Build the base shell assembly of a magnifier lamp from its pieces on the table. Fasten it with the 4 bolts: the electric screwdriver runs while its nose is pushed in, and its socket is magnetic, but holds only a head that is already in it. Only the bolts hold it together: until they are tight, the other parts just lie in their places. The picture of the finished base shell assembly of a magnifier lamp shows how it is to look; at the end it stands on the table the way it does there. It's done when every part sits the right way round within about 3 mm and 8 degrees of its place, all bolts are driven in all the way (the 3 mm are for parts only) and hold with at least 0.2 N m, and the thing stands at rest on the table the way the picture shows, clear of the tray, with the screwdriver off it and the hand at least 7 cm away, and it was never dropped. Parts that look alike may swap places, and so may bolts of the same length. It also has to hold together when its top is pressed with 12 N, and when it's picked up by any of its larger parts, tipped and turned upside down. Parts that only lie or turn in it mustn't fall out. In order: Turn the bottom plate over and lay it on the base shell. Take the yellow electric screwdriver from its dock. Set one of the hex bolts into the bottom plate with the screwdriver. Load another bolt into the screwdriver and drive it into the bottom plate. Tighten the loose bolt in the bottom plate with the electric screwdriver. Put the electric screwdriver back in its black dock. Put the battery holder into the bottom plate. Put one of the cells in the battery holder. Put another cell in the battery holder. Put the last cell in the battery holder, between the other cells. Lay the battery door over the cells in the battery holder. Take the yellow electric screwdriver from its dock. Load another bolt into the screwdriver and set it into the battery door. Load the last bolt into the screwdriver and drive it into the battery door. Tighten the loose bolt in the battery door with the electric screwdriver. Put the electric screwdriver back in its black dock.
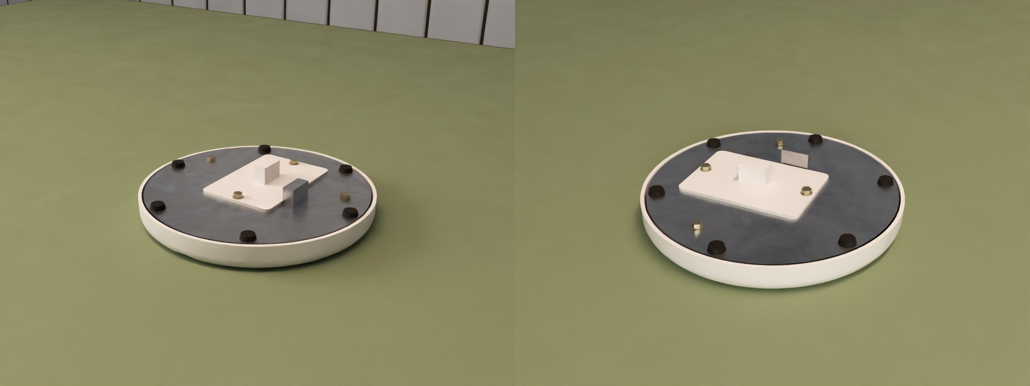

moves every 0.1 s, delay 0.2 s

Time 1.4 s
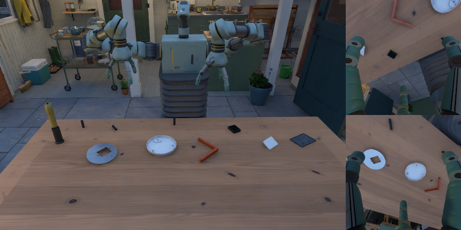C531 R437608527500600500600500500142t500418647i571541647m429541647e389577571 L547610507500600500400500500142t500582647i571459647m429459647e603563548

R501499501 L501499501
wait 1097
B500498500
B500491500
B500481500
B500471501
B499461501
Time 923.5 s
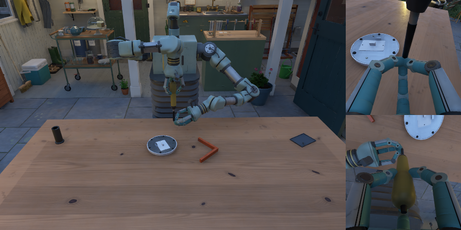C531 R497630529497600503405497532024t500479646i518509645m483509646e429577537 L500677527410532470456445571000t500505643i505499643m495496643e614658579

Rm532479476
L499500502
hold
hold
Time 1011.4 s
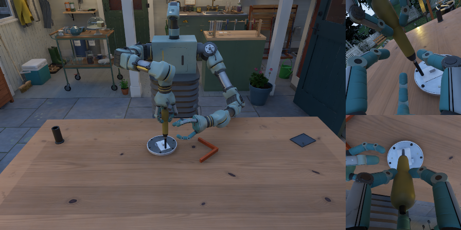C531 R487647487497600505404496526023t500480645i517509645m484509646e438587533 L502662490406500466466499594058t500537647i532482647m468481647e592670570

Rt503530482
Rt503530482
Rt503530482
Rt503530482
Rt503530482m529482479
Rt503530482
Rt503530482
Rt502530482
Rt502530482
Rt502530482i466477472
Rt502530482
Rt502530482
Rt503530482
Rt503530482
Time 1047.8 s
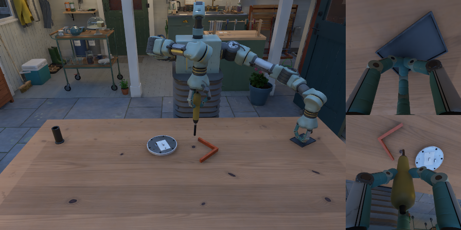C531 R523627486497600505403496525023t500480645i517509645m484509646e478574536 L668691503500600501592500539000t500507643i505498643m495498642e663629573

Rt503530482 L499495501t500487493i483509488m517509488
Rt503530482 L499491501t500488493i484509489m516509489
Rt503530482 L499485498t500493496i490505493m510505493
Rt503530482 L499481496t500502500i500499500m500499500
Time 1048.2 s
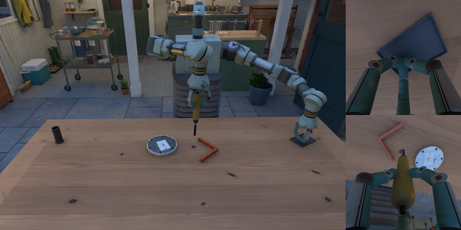C531 R523627486497600505403496525023t500480645i517509645m484509646e478574536 L668691503500600501592500539000t500507644i505498643m495498643e663629573

Rt503530482 L498481494t500507502i507495503m493495503
Rt503530482 L498485495t500507502
Rt503530482 L498490497t500505502
Rt503530482
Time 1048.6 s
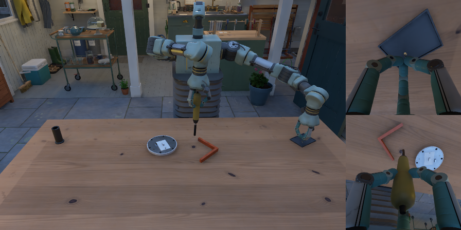C531 R523627486497600505403496525023t500480645i517509645m484509646e478574536 L668686502500600501592500539005t500512645i509495645m491495645e663626572

Rt503530481
Rt503530481 Lm499500501
Rt503530482
Rt503530482
Rt503530482
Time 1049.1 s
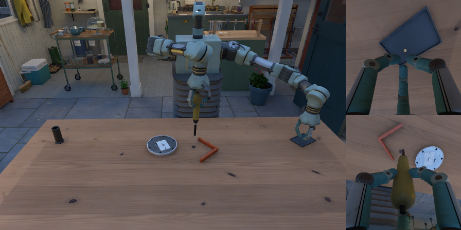C531 R524627486497600505403496525023t500480645i517509645m484509646e478574536 L668684501500600501592500539014t500515646i512493646m487493647e662625571

Rt503530481
Rt503530481
Rt503530482
Rt503530482
Rt503530482
Rt503530481
Rt503530481
Rt503530482
Rt503530482
Rt503530482
Rt503530481
Rt503530481
Rt503530482
Rt503530482
Rt503530482
Rt503530481
Rt503530481
Rt503530482
Rt503530482
Rt503530482
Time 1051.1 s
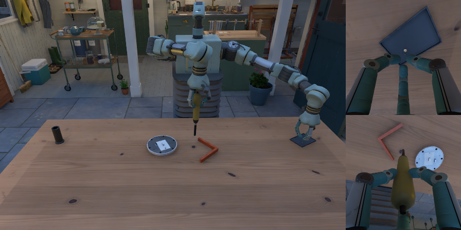C531 R523627486497600505403496525023t500480645i517509645m484509646e478574536 L668684501500600501592500539014t500515646i512493646m487493647e662625571

Rt503530481 L499499501499501500500
Rt503530481 L500503501499506500500
Rt503530482 L501507500499512500500m501501499
Rt503530482 L502512500500517500500t500494497i493504496m509505495
Rt503530482 L502515500500518500500t500486493i484510490m518510489
Rt503530481 L501514500500513499500t500480489i476514483m524514483
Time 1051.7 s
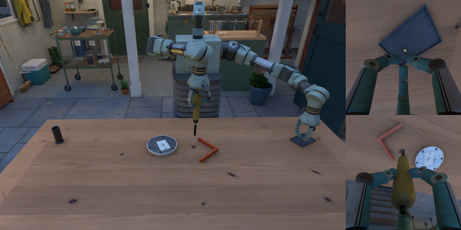C531 R523627486497600505403496525023t500480645i517509645m484509646e478574536 L668686501500600500594500534014t500515646i512493646m487493647e662626571

Rt503530481 L500511501t500484491i480512485m520511485
Rt503530482 L499508501t500486492i482509487m518510487
Rt503530482 L499505502t500488493i484508489m516508489
Rt503530482 L499502501t500490494i486507491m514507491
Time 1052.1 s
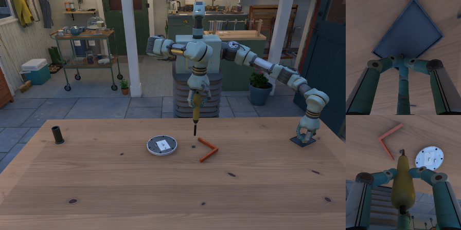C531 R523627486497600505403496525023t500480645i517509645m484509646e478574536 L669690500500600500598500518000t500508643i506498642m495498642e661628570

Rt503530481 Lt500492495i488506493m512506492
Rt503530481 L499501501t500493496i490505494m511505493
Rt503530482 Lt500494497i491504495m510505494
Rt503530482 Lm509504495
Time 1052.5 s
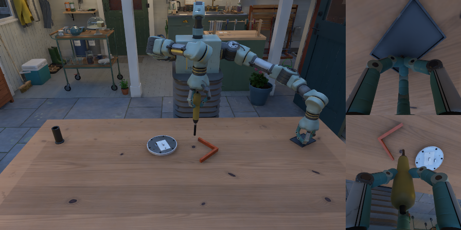C531 R523627486497600505403496525023t500480645i517509645m484509646e478574536 L669692500500600500598500518000t500508643i506498642m495498643e661628570

Rt503530482 Lt500491495i488506493m513506492
Rt503530482 Lt500482489i478511484m523512482
Rt503530482 Lt500477484i473514476m528515474
Rt503530482 Lt500477484i473515476m529515474
Rt503530482 L499500502i473514476m528515475
Rt503530482 Li474514477
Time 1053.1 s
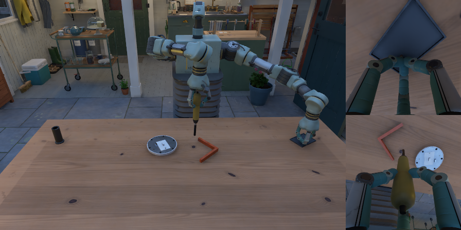C531 R523627486497600505403496525023t500480645i517509645m484509646e478574536 L669692500500600500598500518000t500508643i505498642m495498642e661628570

Rt503530482 Lt500478485m527514476
Rt503530482 Lt500479485i474514478
Rt503530482 Li475514478
Rt503530482 Li475513478m527514476
Rt503530482 Lm526514477
Rt503530482 Lt500479486
Rt503530482
Rt503530482
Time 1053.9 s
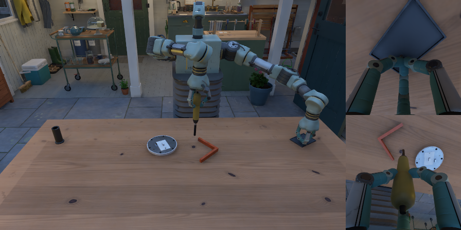C531 R523627486497600505403496525023t500480645i517509645m484509646e478574536 L669692500500600500598500518000t500507643i505498642m495498642e661628570

Rt503530482
Rt503530482
Rt503530482
Rt503530482 Li475513479
Rt503530482
Rt503530482
Rt503530482
Rt503530482
Rt503530482
Rt503530482
Rt503530482
Rt503530482
Rt503530482
Rt503530482
Rt503530482
Rt503530482
Rt503530482
Rt503530482
Rt503530482
Rt503530482
Rt503530482
Rt503530482
Rt503530482
Rt503530482
Rt503530482
Rt503530482
Rt503530482
Rt503530482
Rt503530482
Rt503530482
Rt503530482
Rt503530482
Rt503530482
Rt503530482
Rt503530482
Rt503530482
Rt503530482 Lt500482488i478512482m523512481
Rt503530482 Lt500480486i476513479m526513478
Rt503530482m527482481 Lt500478484i474514476m528515475
Rt503530482 Lt500477484i473515476m528515474
Rt503530482
Rt503530481i466477470
Rt503530481m528483480
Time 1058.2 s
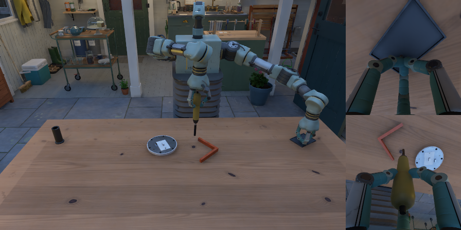C531 R523627486497600505403496525023t500480645i517509645m484509646e478574536 L669692500500600500598500518000t500507643i505498642m495498642e661628570

Rt503530482i466477471
Rt502530481i467478472
Rt502530481
Rt502530482
Rt502530481
Rt502530481
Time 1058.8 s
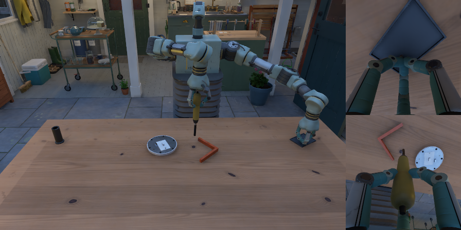C531 R523627486497600505403496525023t500480645i517509645m484509646e478574536 L669692500500600500598500518000t500507643i505498642m495499642e661628570

Rt502530481
Rt502530482
Rt502530482
Rt502530482
Rt502530482
Rt502530482i466477472
Rt502530482
Rt502530482i467477472
Rt502530482
Rt502530482
Rt502530482
Rt502530482
Rt502530482
Rt502530482
Rt502530482
Rt502530482
Rt502530482
Rt502530482
Rt502530482
Rt502530482
Rt502530482
Rt502530482m528484481
Rt502530482
Rt502530481
Rt502530482i467477473
Rt502530482m528483480
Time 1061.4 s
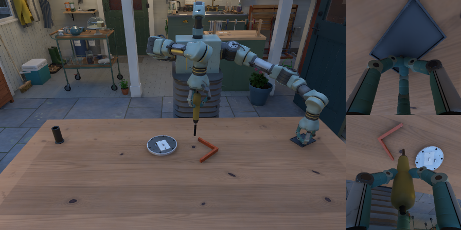C531 R523627486497600505403496525023t500480645i517509645m484509646e478574536 L669692500500600500598500518000t500507643i505498642m495499642e661628570

Rt502530482
Rt502530482
Rt502530481
Rt502530481
Rt502530482
Rt502530482
Rt502530482
Rt502530481
Rt502530481
Rt502530481
Rt502530482
Rt502530482
Rt502530482
Rt502530481
Rt502530481 L499498502
Rt502530482 L499494502
